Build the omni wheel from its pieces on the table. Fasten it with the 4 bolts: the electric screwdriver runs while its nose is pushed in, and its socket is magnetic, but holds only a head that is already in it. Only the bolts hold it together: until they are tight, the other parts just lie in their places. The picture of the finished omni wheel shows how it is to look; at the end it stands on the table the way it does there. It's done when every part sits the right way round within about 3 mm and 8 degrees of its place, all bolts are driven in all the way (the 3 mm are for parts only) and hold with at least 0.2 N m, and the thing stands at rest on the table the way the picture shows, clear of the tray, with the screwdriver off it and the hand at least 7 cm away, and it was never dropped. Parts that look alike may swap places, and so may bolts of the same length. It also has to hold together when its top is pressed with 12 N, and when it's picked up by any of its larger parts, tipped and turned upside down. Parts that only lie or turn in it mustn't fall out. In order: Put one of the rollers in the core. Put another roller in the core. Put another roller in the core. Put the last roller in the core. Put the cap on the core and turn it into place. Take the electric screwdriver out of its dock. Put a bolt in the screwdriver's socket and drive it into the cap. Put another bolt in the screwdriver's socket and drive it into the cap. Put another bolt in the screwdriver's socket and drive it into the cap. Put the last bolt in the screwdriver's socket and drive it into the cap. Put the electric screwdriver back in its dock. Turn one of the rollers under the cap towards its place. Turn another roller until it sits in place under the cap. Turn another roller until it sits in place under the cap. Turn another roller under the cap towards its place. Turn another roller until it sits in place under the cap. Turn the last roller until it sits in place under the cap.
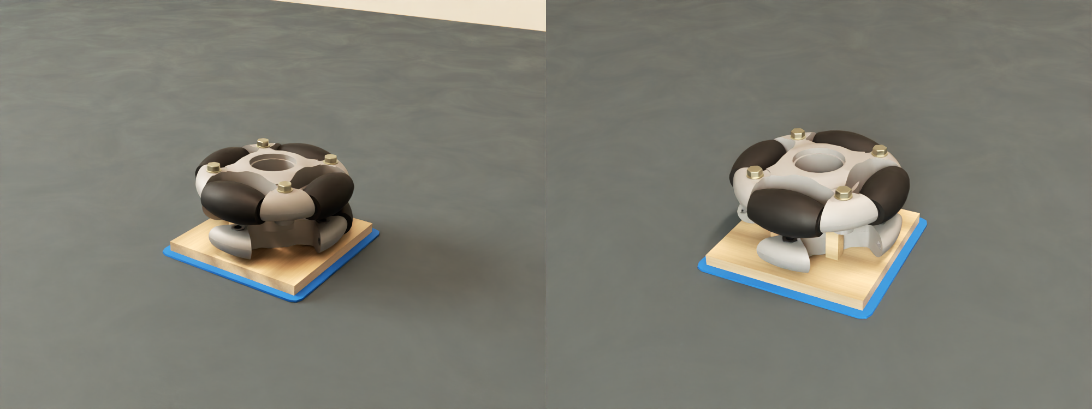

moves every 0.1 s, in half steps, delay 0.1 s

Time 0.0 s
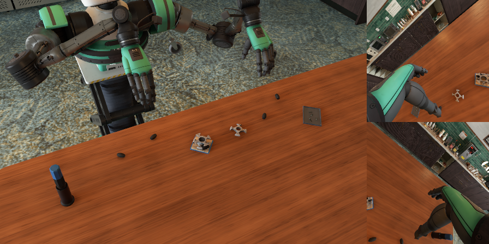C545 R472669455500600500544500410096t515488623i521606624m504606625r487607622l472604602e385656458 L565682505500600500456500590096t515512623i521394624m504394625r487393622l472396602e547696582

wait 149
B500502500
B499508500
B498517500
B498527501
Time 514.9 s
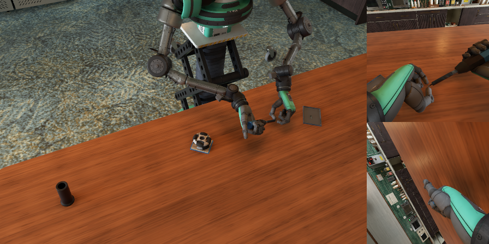C545 R579731475564459435491580441000t565595580i522545577m505543576r488540573l471552577e477717551 L602758508457584467439499579002t518465606i518440608m507457573r490459563l478460557e643710622

R487492492 Lr500500502
R489494491 Ll500500501
R496496497 Lr500500501
Lr500501501
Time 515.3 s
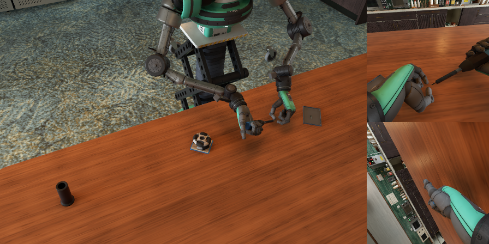C545 R577730474564459435491580441000t565595580i522545577m505543576r488540573l471552577e475716551 L602758508457584467439499579002t518465606i518440608m506457574r490459565l479461559e643710622

hold
hold
hold
hold
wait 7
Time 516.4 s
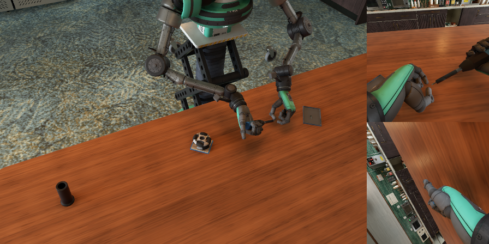C545 R577730474564459435491580441000t565595580i522545577m505543576r488540573l471552577e475716551 L602758508457584467439499579002t518465606i518440608m506457574r490460566l479461559e643710622

hold
hold
hold
hold
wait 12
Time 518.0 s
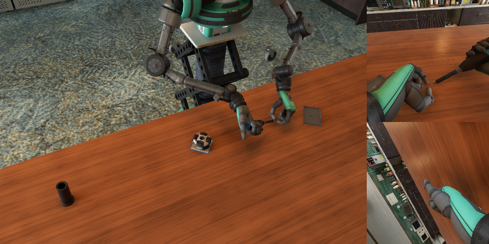C545 R577730474564459435491580441000t565595580i522545577m505543576r488540573l471552577e475716551 L602758508457584467439499579002t518465606i518440608m506457574r490460566l479461559e643710622

hold
hold
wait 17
R498496500500500502500i500500499m500501499r500501499l500499499
R484486498493502511500
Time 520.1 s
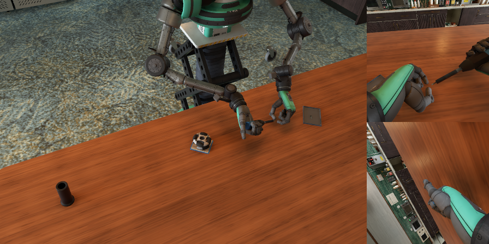C545 R577730474564459435491580440000t565595580i522545577m505543576r488540573l471552577e475716551 L602758508457584467439499579002t518465606i518440608m506457574r490460566l479461559e643710622

R469472496487502522500l500499498
R455458494478502533500i500500497m500500496r500500496l500499499
R445448493473504540500 L498498500t500501500
R440446492471506542500e445456481 L483496494500502502500
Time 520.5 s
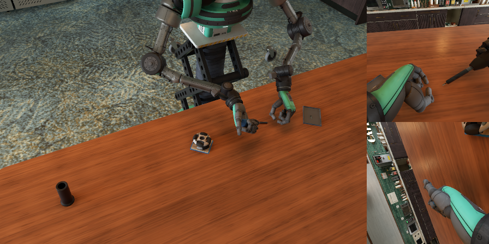C545 R570723473570463439476569431000t565595580i522545577m505543576r488540573l471551576e466711548 L602758508457584467439499579002t518465606i518440608m506457574r490460566l479461559e643710622

R440446492471506542500m500501496 L464492487498504502500t500502500i500499500
R440444490471504542500i501500497 L445490477497506504500
R438444492469504544500 L427488469497508506500t500502500i500498500
R438446492469506544500 L418486462497510506500e465510452
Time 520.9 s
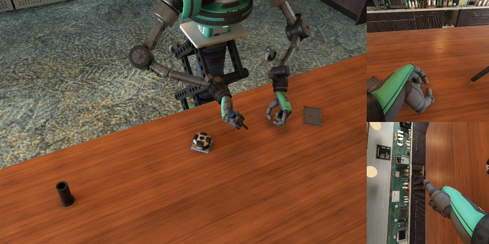C545 R557712471578474443456541421000t565595580i522544577m505543575r488540573l471551576e454700545 L594756505453582468442499581004t518467606i518439608m506456574r490460566l479461559e638712617

R441448494469506542500i500500497 L416484461495510507500t500502500i500498500
R443450493471504542500 L416484461495510507500i499499500
R445456493473504542500 L415486465497510506500t500502500i499498500
R455482494478504533500 L416484463495510507500e455500451
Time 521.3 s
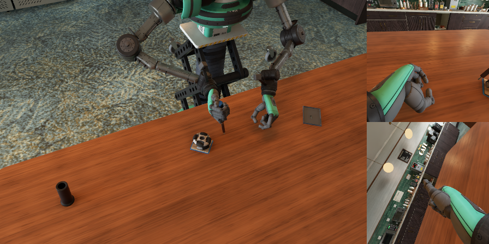C545 R545702470582488444445507417000t565595580i522544576m505543575r488540573l471550576e444686545 L575753496447579469449499586007t518469606i518437608m506456574r490460566l479461559e629714606

R467510496483502522500 L416484463495510509500t500502500i500498500
R481528496491502511500 L416486461495510509500
R494530497 L416486461495510507500t500502501i500498500
R500520500 L418484462495510507500
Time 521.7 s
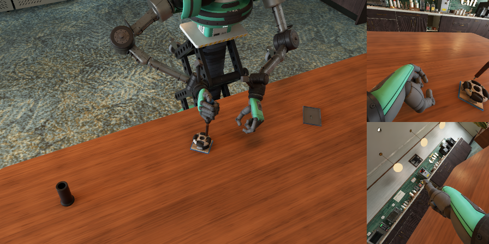C545 R539705468582494444443490418000t565595580i522544576m505543575r488540573l471550576e443685546 L557750488440575471455498589010t518471606i518435608m506456574r490460566l479461559e618713596

L421484464497510506500t500502500e450484454
L425496469497508506500e452480456
L434510474e460476459
R500498500500500502500 L451518482498502502500e469476466
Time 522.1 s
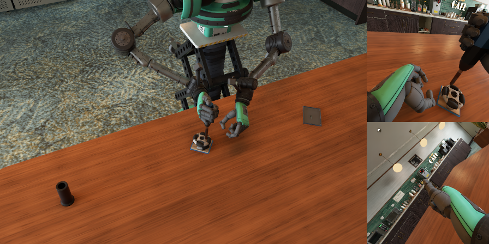C545 R539707468582494444443491418000t565595580i522544576m505543575r488540573l471550576e443686546 L540749481435571474461499592013t518473606i518434608m506456574r490460566l479461559e608709586

L468520488e481482476
L485512496
hold
hold
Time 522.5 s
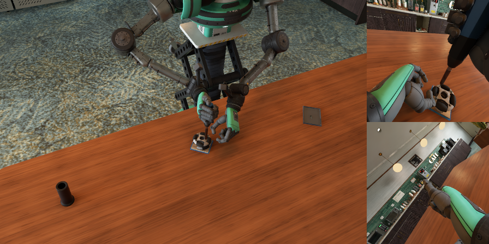C545 R539707468582494444443490418000t565595580i522544576m505543575r488540573l471550576e443686546 L534752478434571474462499592013t518473606i518434608m506456574r490460566l479461559e606707583

hold
hold
hold
hold
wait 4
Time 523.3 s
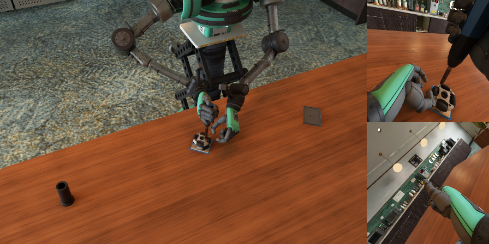C545 R539707468582494444443490418000t565595580i522544576m505543575r488540573l471550576e443686546 L534752478434571474462499592013t518473606i518434608m506456574r490460566l479461559e606707583

hold
hold
hold
hold
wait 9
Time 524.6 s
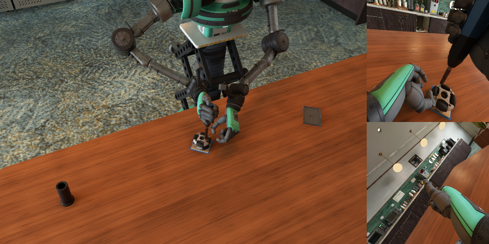C545 R539707468582494444443490418000t565595580i522544576m505543575r488540573l471550576e443686546 L534752478434571474462499592013t518473606i518434608m506456574r490460566l479461559e606707583

hold
hold
hold
hold
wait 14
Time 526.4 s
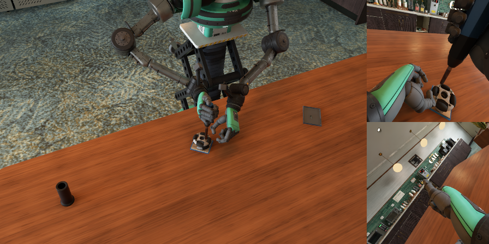C545 R539707468582494444443490418000t565595580i522544576m505543575r488540573l471550576e443686546 L534752478434571474462499592013t518473606i518434608m506456574r490460566l479461559e606707583

hold
hold
hold
hold
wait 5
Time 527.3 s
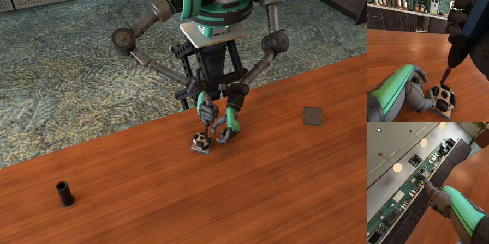C545 R539707468582494444443490418000t565595580i522544576m505543575r488540573l471550576e443686546 L534752478434571474462499592013t518473606i518434608m506456574r490460566l479461559e606707583

hold
hold
hold
hold
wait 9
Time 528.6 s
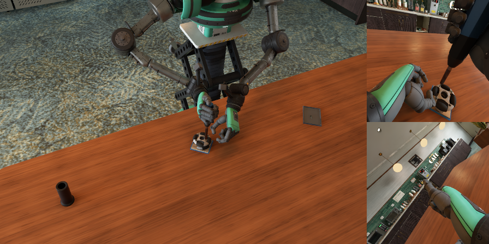C545 R539707468582494444443490418000t565595580i522544576m505543575r488540573l471550576e443686546 L534752478434571474462499592013t518473606i518434608m506456574r490460566l479461559e606707583

hold
hold
hold
hold
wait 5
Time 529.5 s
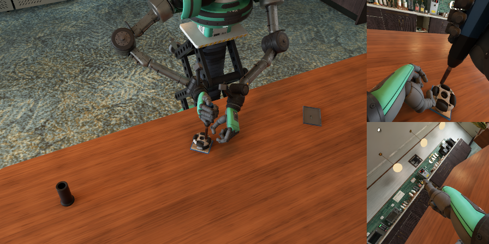C545 R539707468582494444443490418000t565595580i522544576m505543575r488540573l471550576e443686546 L534752478434571474462499592013t518473606i518434608m506456574r490460566l479461559e606707583

hold
hold
hold
hold
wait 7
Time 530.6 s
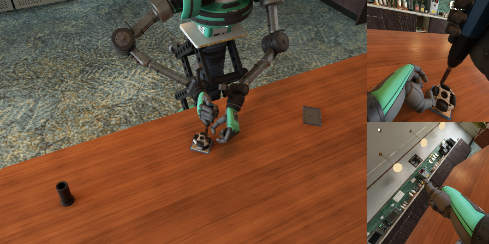C545 R539707468582494444443490418000t565595580i522544576m505543575r488540573l471550576e443686546 L534752478434571474462499592013t518473606i518434608m506456574r490460566l479461559e606707583

hold
hold
hold
hold
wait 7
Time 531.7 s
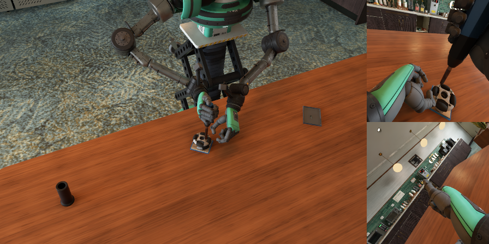C545 R539707468582494444443490418000t565595580i522544576m505543575r488540573l471550576e443686546 L534752478434571474462499592013t518473606i518434608m506456574r490460566l479461559e606707583

hold
hold
hold
hold
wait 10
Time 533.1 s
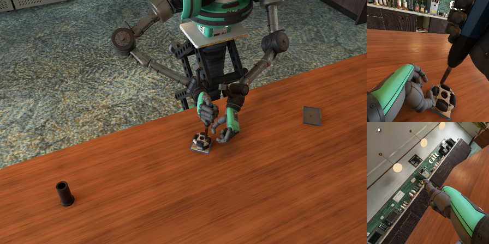C545 R539707468582494444443490418000t565595580i522544576m505543575r488540573l471550576e443686546 L534752478434571474462499592013t518473606i518434608m506456574r490460566l479461559e606707583

hold
hold
hold
hold
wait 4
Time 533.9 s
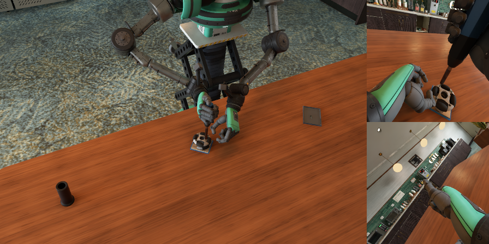C545 R539707468582494444443490418000t565595580i522544576m505543575r488540573l471550576e443686546 L534752478434571474462499592013t518473606i518434608m506456574r490460566l479461559e606707583

hold
hold
hold
hold
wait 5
